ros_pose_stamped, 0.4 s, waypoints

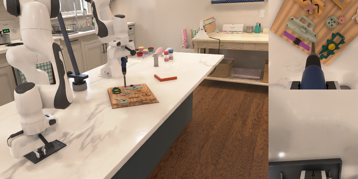R 411 -669 20, 1 0 -100, -20 -98 0, 2. L 323 94 203, 0 0 -100, -21 -98 0, 35. Camera 1167 -1151 567, -50 80 -35, 86 51 -6
right_pose: {position: {x: 0.4111, y: -0.6694, z: 0.0202}, orientation: {x: -0.995, y: 0.101, z: -0.003, w: 0.001}}
right_gripper: {position: 0.0016}
left_pose: {position: {x: 0.3232, y: 0.0942, z: 0.2032}, orientation: {x: 0.994, y: -0.107, z: 0.003, w: 0.000}}
left_gripper: {position: 0.0345}

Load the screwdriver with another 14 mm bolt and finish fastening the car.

right_pose: {position: {x: 0.4117, y: -0.6698, z: 0.0463}, orientation: {x: -0.995, y: 0.101, z: -0.002, w: 0.001}}
right_gripper: {position: 0.0000}
left_pose: {position: {x: 0.3224, y: 0.0947, z: 0.1997}, orientation: {x: 0.994, y: -0.106, z: 0.004, w: 0.002}}
left_gripper: {position: 0.0246}
